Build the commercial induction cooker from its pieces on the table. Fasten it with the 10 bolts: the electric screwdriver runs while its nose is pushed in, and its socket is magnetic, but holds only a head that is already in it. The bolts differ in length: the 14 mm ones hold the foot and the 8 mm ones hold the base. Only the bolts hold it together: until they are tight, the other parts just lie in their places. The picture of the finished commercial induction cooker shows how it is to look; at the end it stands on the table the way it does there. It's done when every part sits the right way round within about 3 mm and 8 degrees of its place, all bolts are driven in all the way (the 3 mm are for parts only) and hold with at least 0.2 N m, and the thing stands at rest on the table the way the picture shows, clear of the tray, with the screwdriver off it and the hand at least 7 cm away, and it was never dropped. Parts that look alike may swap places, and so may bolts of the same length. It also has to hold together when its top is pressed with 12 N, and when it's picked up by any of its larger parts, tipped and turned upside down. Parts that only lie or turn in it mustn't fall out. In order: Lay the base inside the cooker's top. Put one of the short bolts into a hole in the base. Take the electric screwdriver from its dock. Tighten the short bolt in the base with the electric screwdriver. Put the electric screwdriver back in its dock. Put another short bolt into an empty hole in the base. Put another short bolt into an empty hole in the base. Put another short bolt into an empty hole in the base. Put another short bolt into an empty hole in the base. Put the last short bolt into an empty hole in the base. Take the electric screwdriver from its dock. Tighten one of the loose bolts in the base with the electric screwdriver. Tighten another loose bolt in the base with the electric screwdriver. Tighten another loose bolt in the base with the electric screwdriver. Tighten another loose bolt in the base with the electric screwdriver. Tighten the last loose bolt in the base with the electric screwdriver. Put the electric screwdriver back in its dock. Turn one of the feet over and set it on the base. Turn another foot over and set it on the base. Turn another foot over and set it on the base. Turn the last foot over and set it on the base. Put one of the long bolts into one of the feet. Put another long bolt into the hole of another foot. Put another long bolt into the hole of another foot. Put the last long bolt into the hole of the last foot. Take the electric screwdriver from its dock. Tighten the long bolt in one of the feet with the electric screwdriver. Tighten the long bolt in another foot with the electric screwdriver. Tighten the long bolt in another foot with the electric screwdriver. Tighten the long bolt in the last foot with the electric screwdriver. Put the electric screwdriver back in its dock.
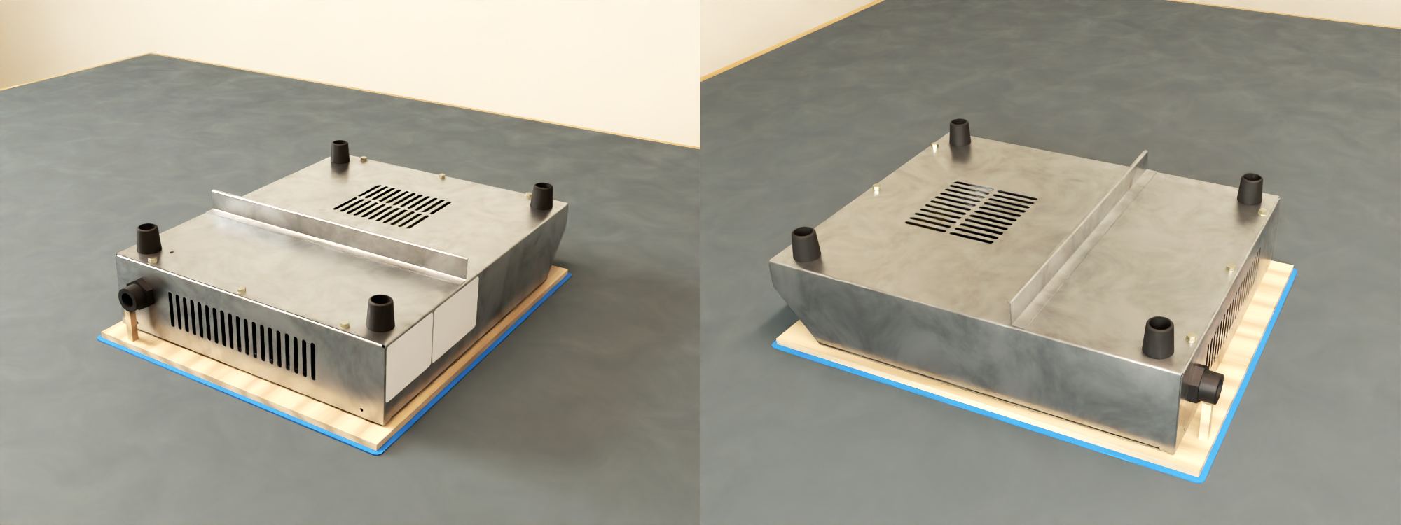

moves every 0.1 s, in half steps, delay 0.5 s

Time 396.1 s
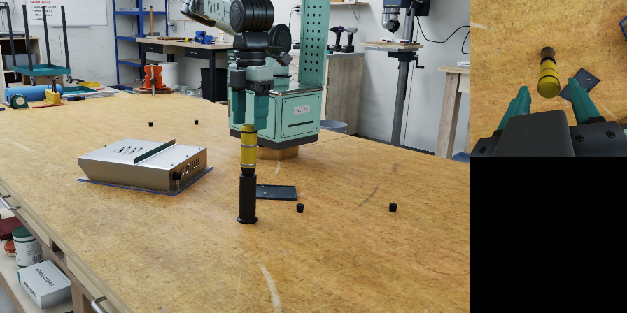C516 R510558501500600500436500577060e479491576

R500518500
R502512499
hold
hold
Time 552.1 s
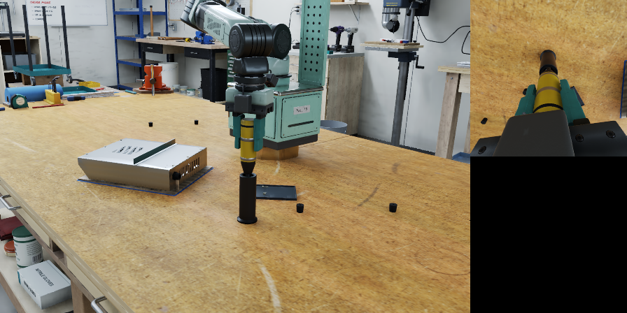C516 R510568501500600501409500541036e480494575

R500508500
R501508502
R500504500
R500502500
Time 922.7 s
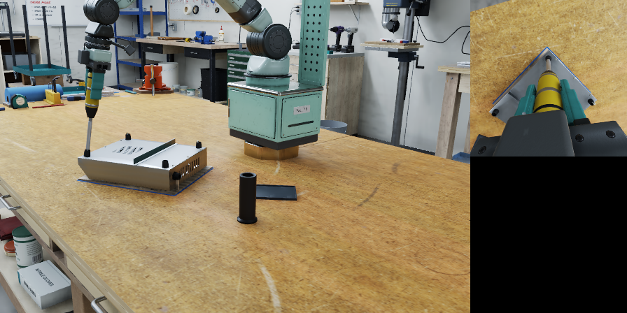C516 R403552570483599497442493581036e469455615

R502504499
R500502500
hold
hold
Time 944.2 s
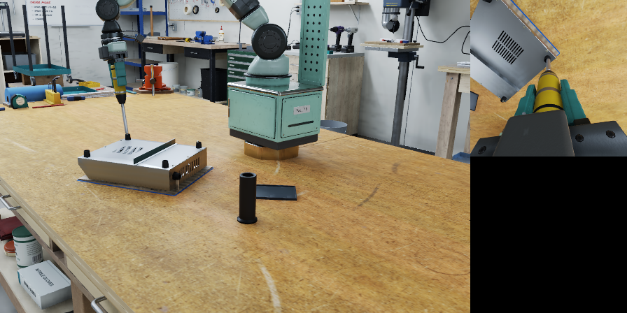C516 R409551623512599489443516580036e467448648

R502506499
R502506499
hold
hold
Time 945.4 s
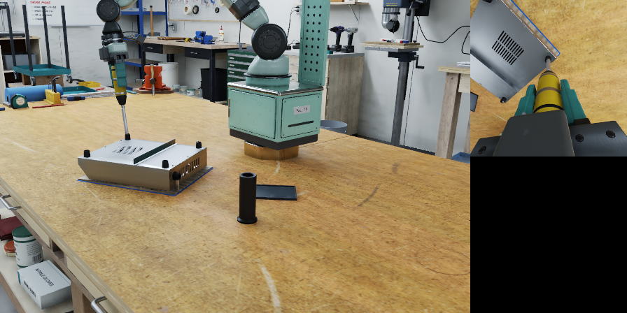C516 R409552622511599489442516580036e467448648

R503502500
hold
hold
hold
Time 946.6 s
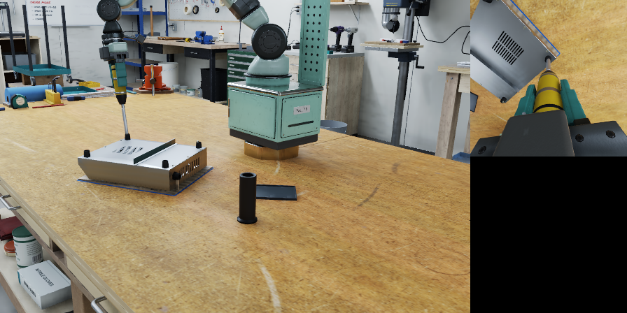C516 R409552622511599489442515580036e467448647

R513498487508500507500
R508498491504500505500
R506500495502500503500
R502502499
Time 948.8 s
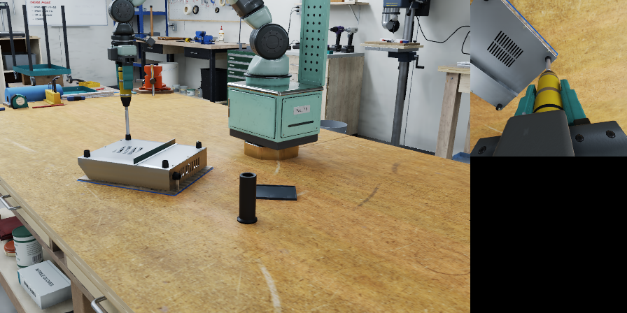C516 R414553618500600499442500581036e474443640

R506500501
R505500503
R501500504
R495502504
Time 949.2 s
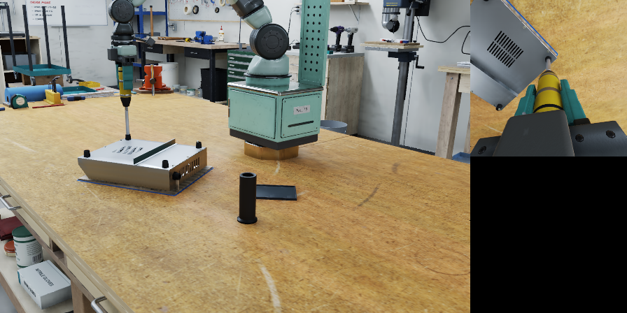C516 R414553618500600499442500581036e474443640

R492502503
R493502501
R498502497
R501502494
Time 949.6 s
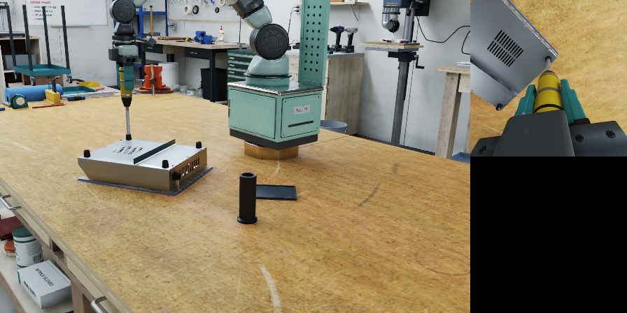C516 R415553618499600499441500581036e475442640

R503502498
R506502501
R504502502
R502502503
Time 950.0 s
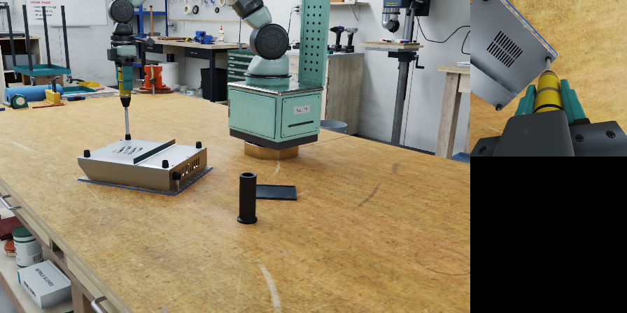C516 R414553618500600499442501581036e474443640

R498502504e492504509
R497502502
R496502498
R496504495
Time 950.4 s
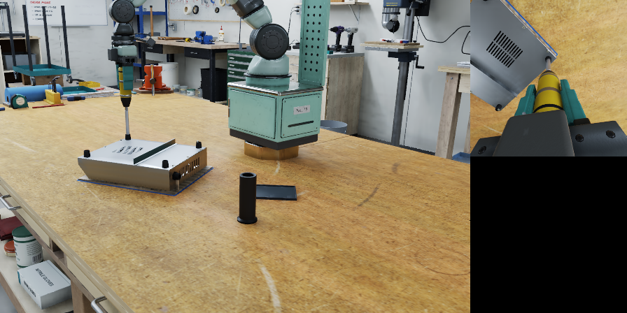C516 R414553618499600500442500581036e474443640

R501504494
R505502496
R504504499
R501506502
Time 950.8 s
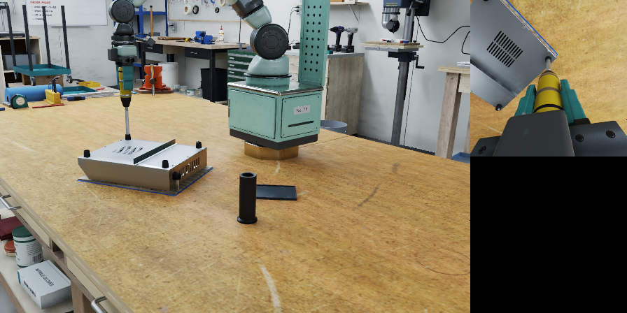C516 R414553618500600499442501581036e474443641

R498508501
R498508501
R500508500
R501508502
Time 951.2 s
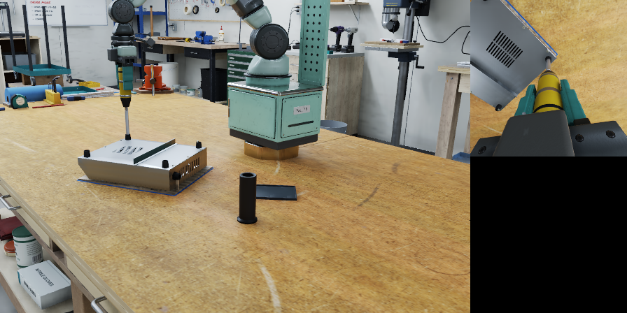C516 R414553617499600500442499581036e474443640

hold
hold
R500508500
R502508499
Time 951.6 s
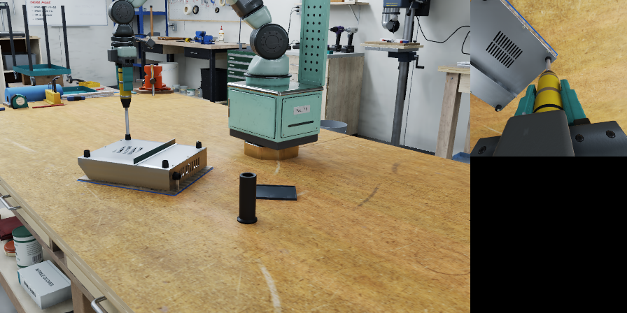C516 R414554618500600500442500581036e474443641

hold
R500508500
R500508500
hold
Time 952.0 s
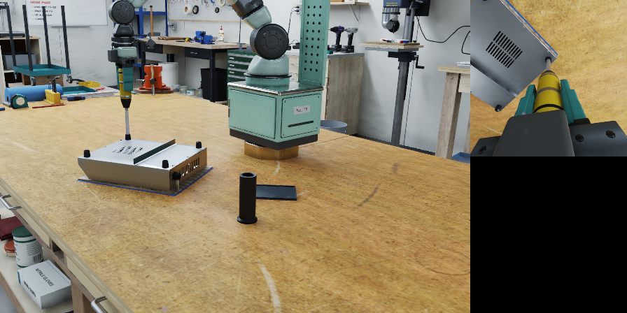C516 R414554618499600499442500581036e474443641

hold
hold
hold
hold
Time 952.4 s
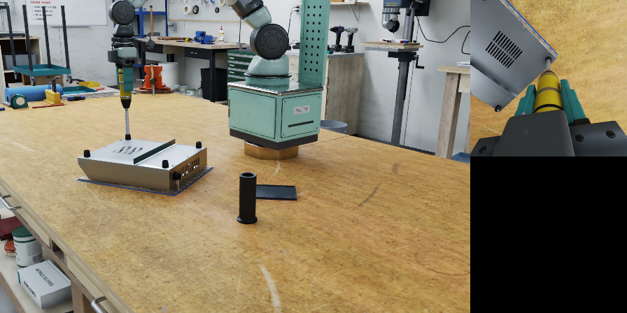C516 R414554618500600499442500581036e473443641

hold
hold
R500508500
hold
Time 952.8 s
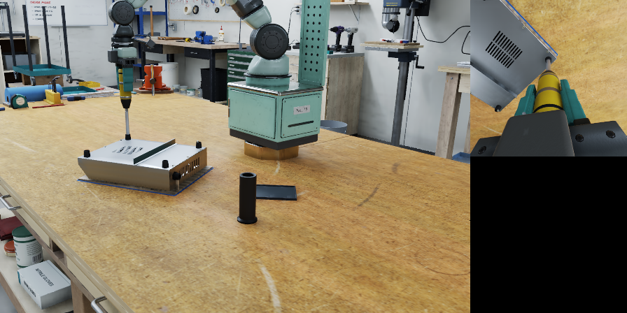C516 R414554618499600500442500581036e473443641

R500508500
hold
hold
R500508500
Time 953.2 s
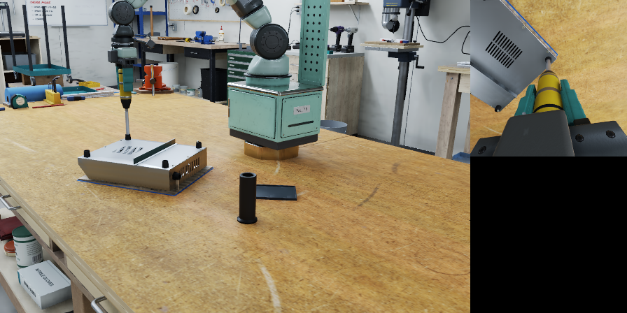C516 R414554618499600500442500581036e473443641

hold
hold
hold
hold
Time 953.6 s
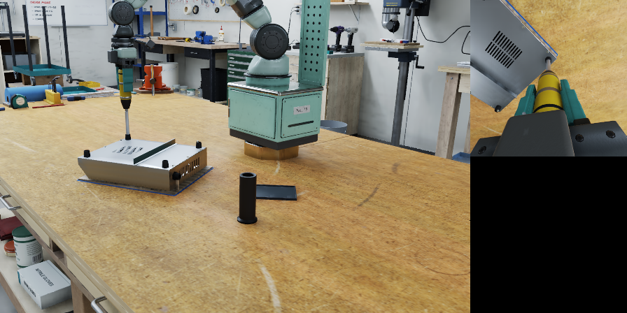C516 R414554618500600500442500581036e473444641

hold
hold
hold
R500508500
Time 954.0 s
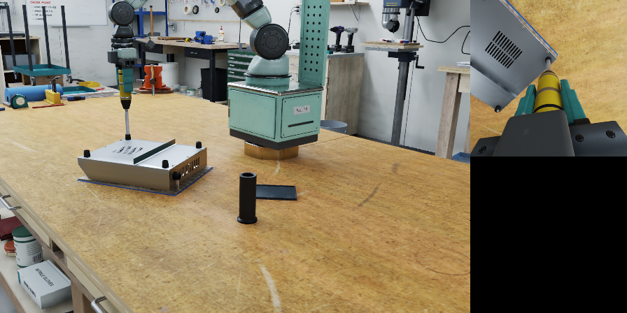C516 R414555618500600500442500581036e473444641

hold
hold
R501508502
hold
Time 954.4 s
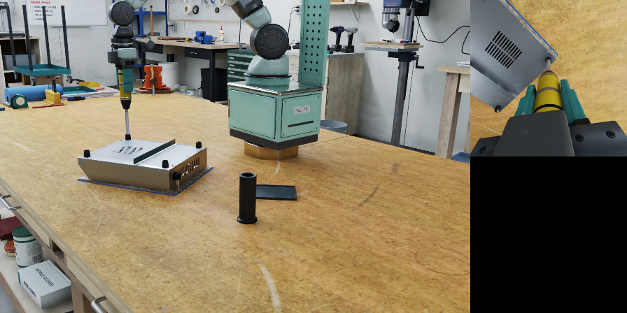C516 R414555618500600500442500581036e473444641

hold
R502508499
hold
hold
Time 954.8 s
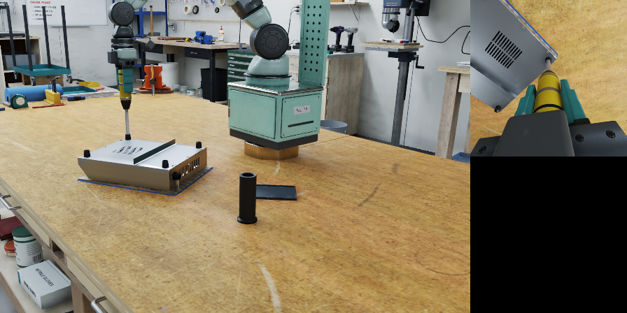C516 R414555618500600500442500581036e473444641

R500508500
hold
hold
hold
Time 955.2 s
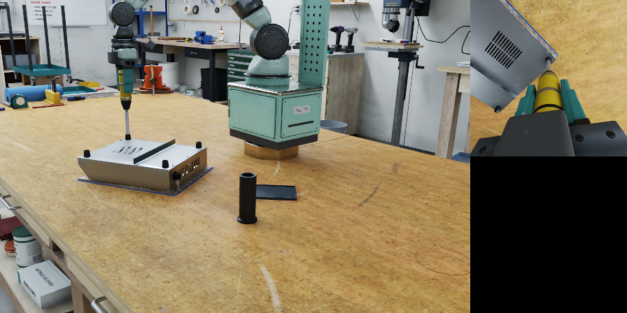C516 R414555618499600499442500581036e473444641

hold
hold
hold
hold
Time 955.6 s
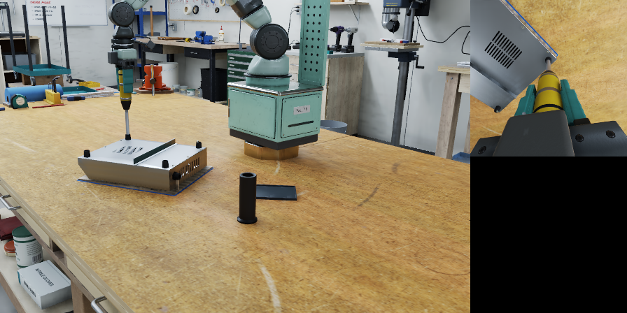C516 R414555618499600500441500581036e473444641

hold
hold
hold
hold
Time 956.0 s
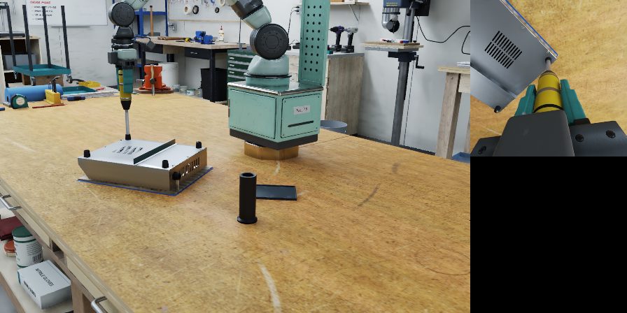C516 R414555618500600500441500581036e473444641

hold
hold
hold
hold
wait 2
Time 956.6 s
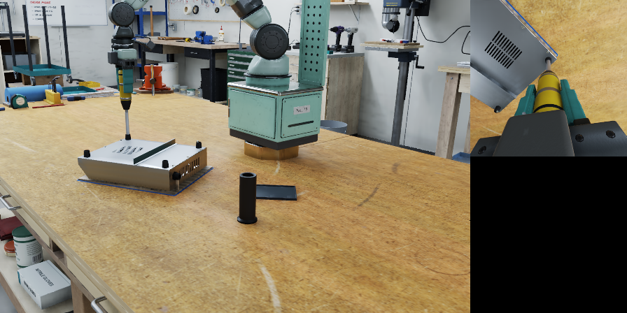C516 R414555618500600500441500581036e473444641

hold
R500504500
R501496502
R501484502
R503472500
R513448495
R533426487499500498500
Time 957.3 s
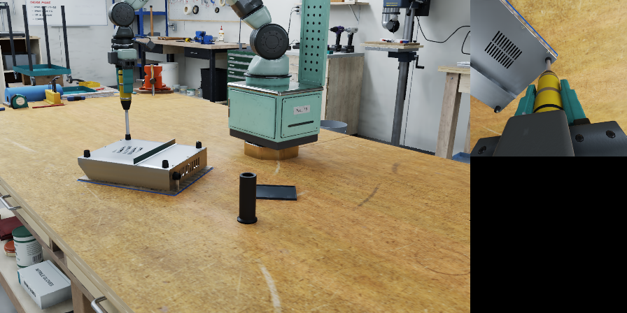C516 R414555618500600500442500581036e473444641

R558432477496500495500
R582452472494500495500
R597478468492500493500
R600492465492500493500
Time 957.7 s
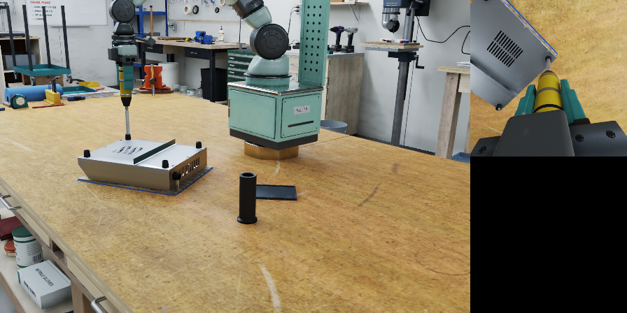C516 R415551618499600499442500581036e474443641

R603502466494500492500
R599510468495500494500
R598516466494500495500
R591522467494500495500
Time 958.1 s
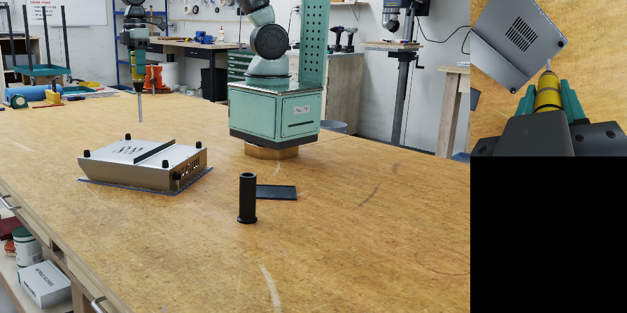C516 R428540613502600496442504581036e486435642

R581526470495500494500
R564524478496500495500
R545520486
R522516493499500498500
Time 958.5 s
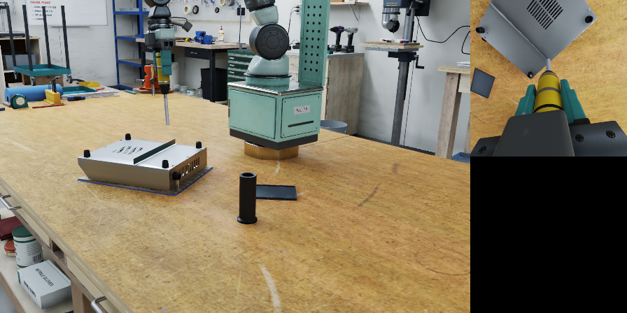C516 R449541606506599492442510581036e498430642

R509510495499500498500
hold
hold
hold
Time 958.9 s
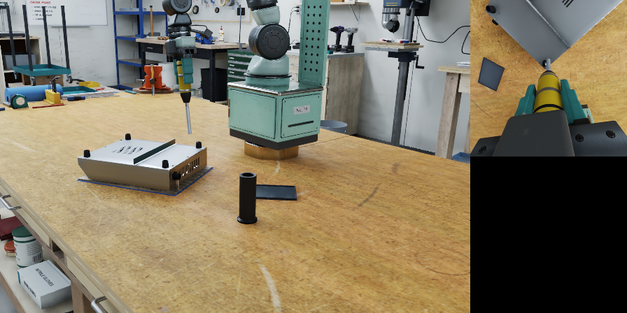C516 R464547601509599488442515580036e503428641

hold
hold
hold
hold
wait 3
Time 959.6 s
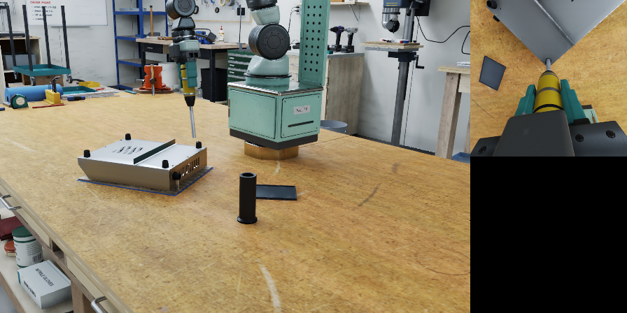C516 R466548600510599488443516580036e503429640

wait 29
R501498502
R505500503
R508502507
R509504505
R509504505
R508506504
R504506502
R503504500
R500502500
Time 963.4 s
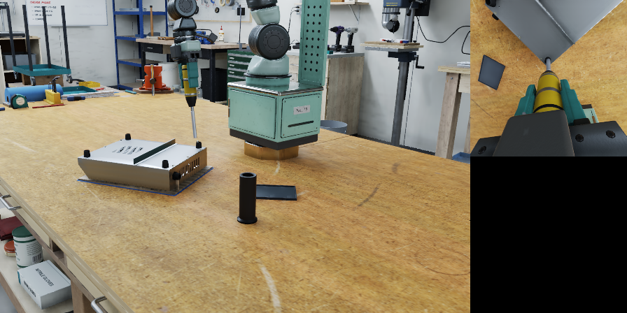C516 R467549601510599488443516580036e503429640

R500502500
hold
R500500500
R498500501
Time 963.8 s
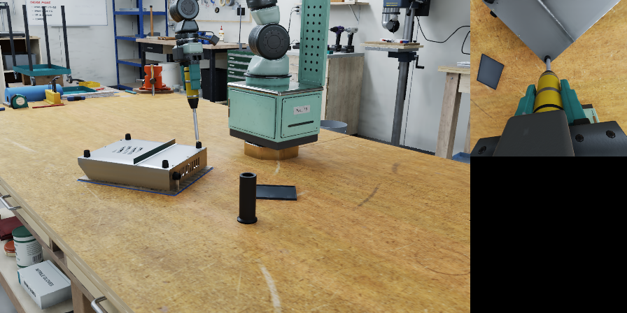C516 R469551601510599488443516580036e503429640

R500500503
hold
R500500500
R500502497
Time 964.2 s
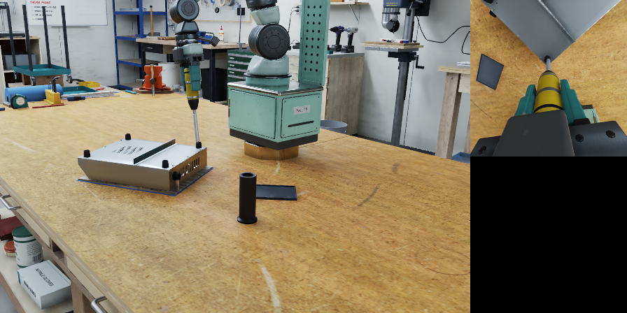C516 R469551601510599488443516580036e502429640

R500504497
R502506499
R502506499
hold
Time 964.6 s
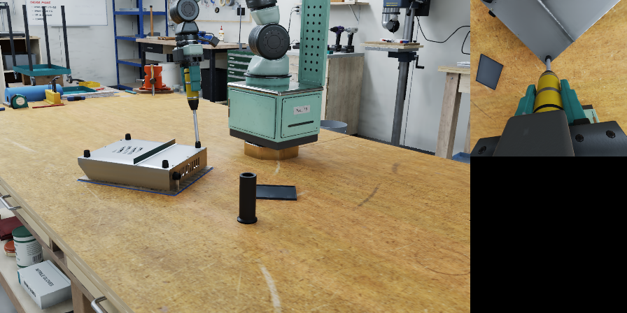C516 R469552601510599488443516580036e502429640

R500504497
R502504499
hold
R503504500
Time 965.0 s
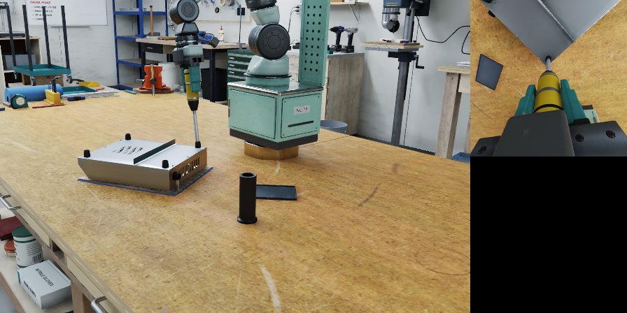C516 R469552601510599488443515580036e501429639

R503502500
hold
R500500500
R500498500
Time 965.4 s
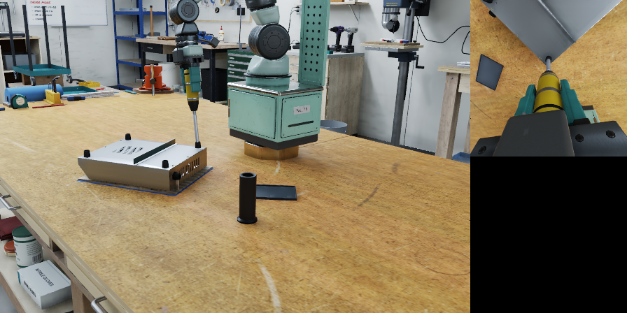C516 R469552601510599488443516580036e501429639

R502496499
hold
hold
hold
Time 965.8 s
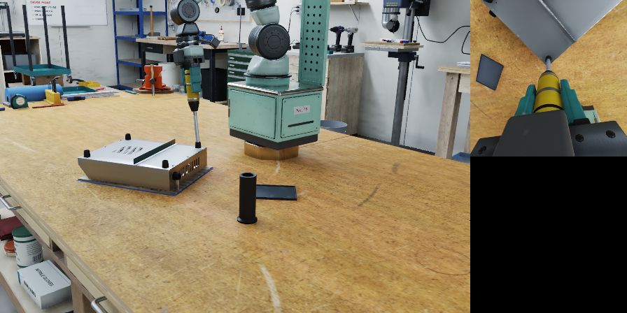C516 R469552601510599487443516580036e501429639

hold
hold
hold
hold
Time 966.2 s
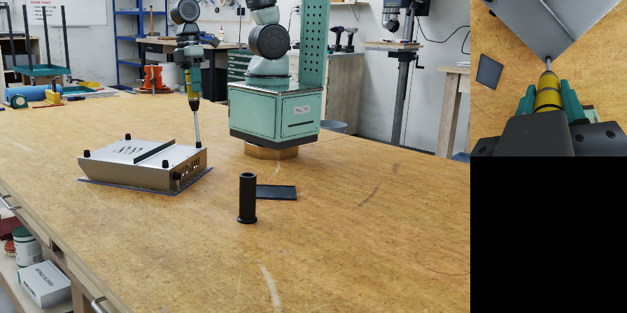C516 R469552601510599488443516580036e502429639

hold
R503496498501500502500
R507496492504500505500
R509496488508500507500
R512496486509500508500
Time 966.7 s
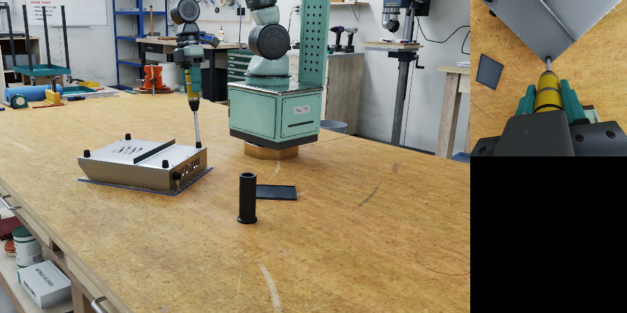C516 R469552601510599488443516580036e502429639

R512496486509500508500
R510496487509500508500
R510498487508500507500
R510500490506500505500
R507500492
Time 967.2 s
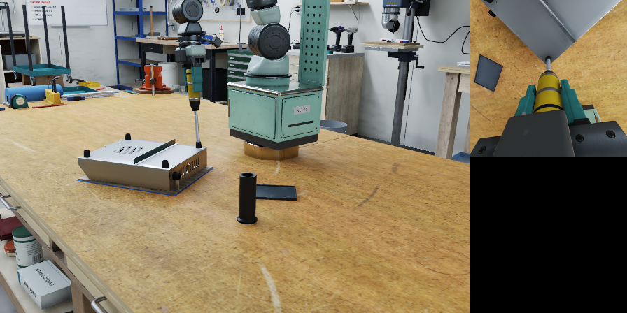C516 R471552599506599492442510581036e504429637

R503500498501500502500
hold
R500498500
hold
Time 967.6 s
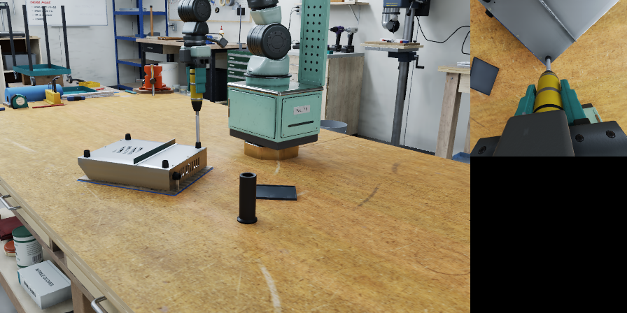C516 R473552597501600497442503581036e506428635

hold
hold
hold
hold
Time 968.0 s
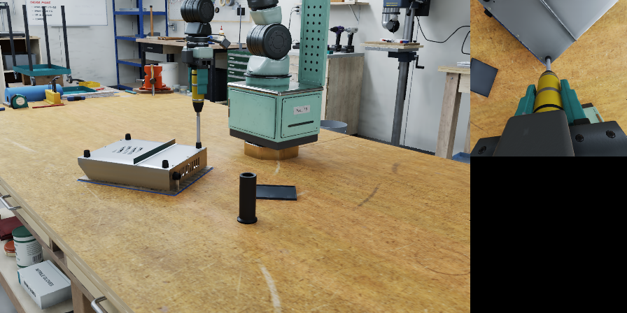C516 R474552596499600499442501581036e506428634

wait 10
R500500500
R497504500
R500504500
R504502499
R506500501
R504500505
R501500507502500499500
R498500504
R496502501
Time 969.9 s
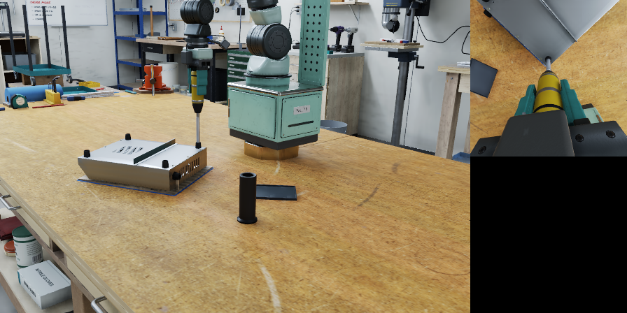C516 R473553596500600499442501581036e505429634

R495502497
R498502494
R502502493
R505502496
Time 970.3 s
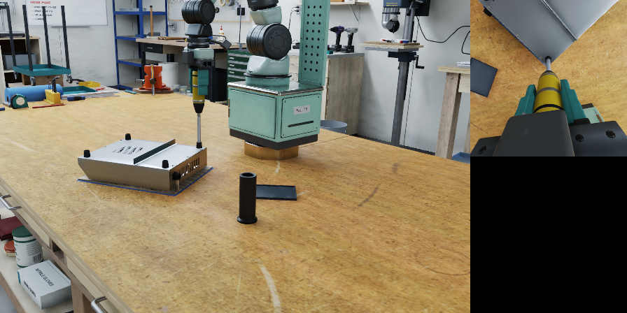C516 R474553596499600499442501581036e506429634

R504502502
R504502505
R501502507
R498502504
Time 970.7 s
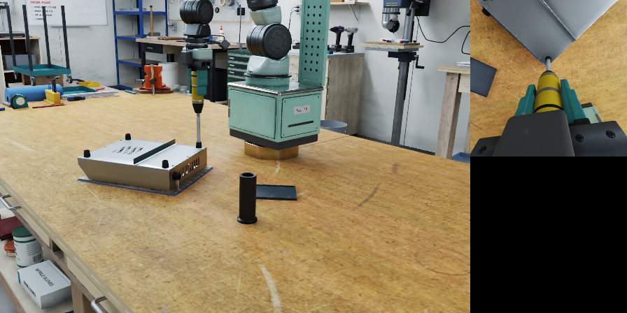C516 R473553596500600500442500581036e505429634

R496502501
R496502498
R498502497
R502502496
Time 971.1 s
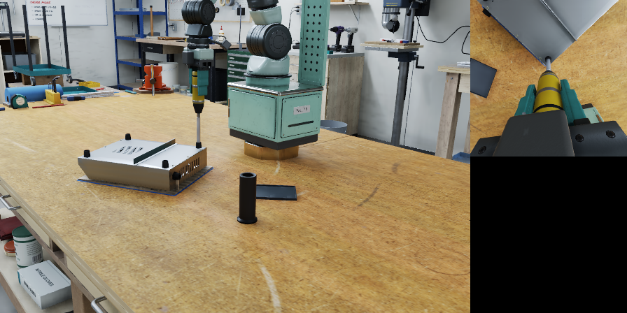C516 R474553596499600499442500581036e506429634

R505504496
R503504500
R501506502
hold
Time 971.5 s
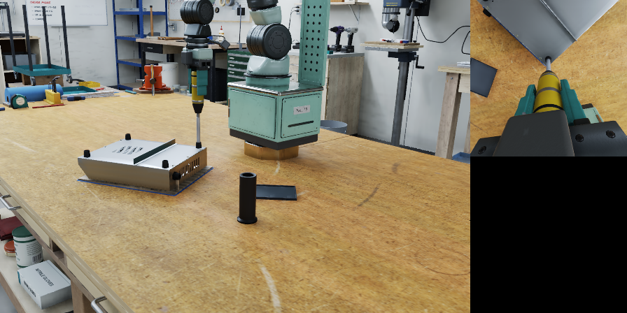C516 R473553596500600499442501581036e505429634

R500506500
R500506500
R501508502
R501506502
